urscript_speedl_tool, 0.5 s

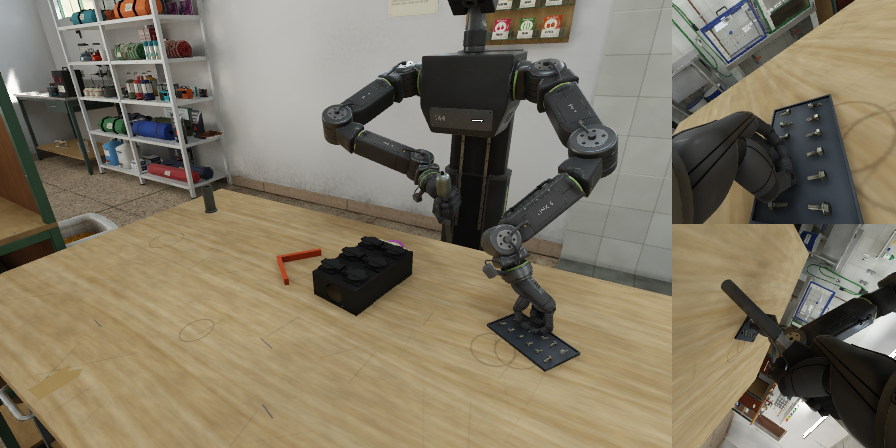R 233 401 865, -40 35 -85, 91 8 -40, 0, tips 31 55 85, 16 28 63, 5 26 63, -7 23 60, -18 22 60. L 382 577 662, -13 98 -16, -79 0 61, 0, tips 14 -33 90, 16 -45 91, 6 -37 54, -8 -34 48, -18 -34 44. Base. Camera 577, -2 42 91, 100 5 0

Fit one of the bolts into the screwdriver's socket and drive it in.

speedl(in_tool([0.000, 0.000, 0.000, 0.00, 0.00, 0.00]), a=5) # right
rq_move(255) # right
set_thumb([0.000, 0.000, 0.000]) # right
set_index([0.000, 0.000, -0.002]) # right
set_middle([0.000, 0.000, 0.000]) # right
set_ring([0.000, 0.000, 0.000]) # right
set_little([0.000, 0.000, 0.000]) # right
speedl(in_tool([0.001, -0.001, -0.006, 0.00, 0.00, 0.00]), a=5) # left
rq_move(255) # left
set_thumb([0.001, 0.002, 0.001]) # left
set_index([-0.001, -0.002, 0.002]) # left
set_middle([0.000, -0.002, 0.000]) # left
set_ring([-0.002, -0.002, -0.002]) # left
set_little([-0.001, -0.002, -0.002]) # left
set_base([0.000, 0.000, 0.000])
